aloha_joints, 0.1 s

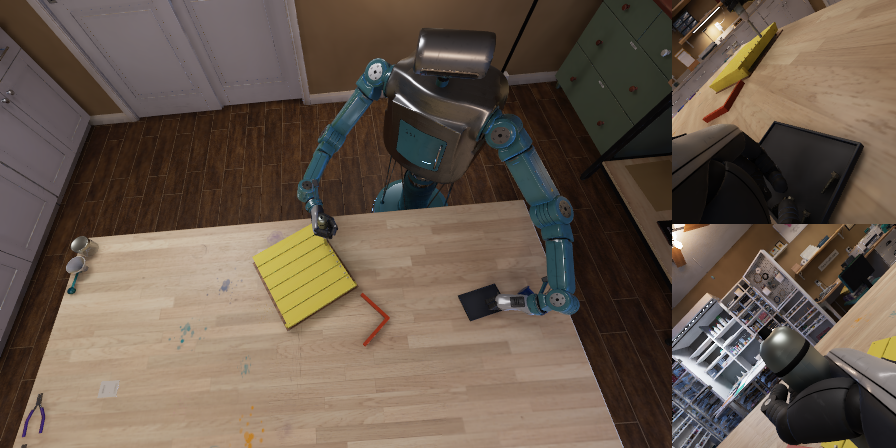R joints 54 18 -34 68 113 -43 15, 629 -13 200, -20 98 -2, 98 20 -3, 0, tips 35 64 103, 20 38 68, 6 37 67. L joints 36 61 -15 49 101 -82 -92, 453 548 6, 2 -4 -100, -53 85 -5, 2, tips 17 -34 106, 18 -60 108, 7 -43 74. Torso joints 237. Base. Camera 955 301 1157, -32 -32 -89, -62 78 -6
[0.627, 1.056, -0.257, 0.861, 1.770, -1.434, -1.603, 0.03, 0.017, -0.034, 0.106, 0.018, -0.060, 0.108, 0.007, -0.043, 0.074, 0.934, 0.311, -0.596, 1.189, 1.975, -0.751, 0.262, 0.00, 0.035, 0.064, 0.103, 0.020, 0.038, 0.068, 0.006, 0.037, 0.067, 0.237, 0.000, 0.000, 0.000]

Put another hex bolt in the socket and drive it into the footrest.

[0.640, 1.042, -0.265, 0.836, 1.760, -1.433, -1.618, 0.03, 0.017, -0.034, 0.106, 0.018, -0.059, 0.107, 0.007, -0.044, 0.074, 0.925, 0.301, -0.586, 1.171, 1.987, -0.760, 0.243, 0.00, 0.034, 0.066, 0.102, 0.021, 0.046, 0.058, 0.006, 0.046, 0.057, 0.236, 0.000, 0.000, 0.000]
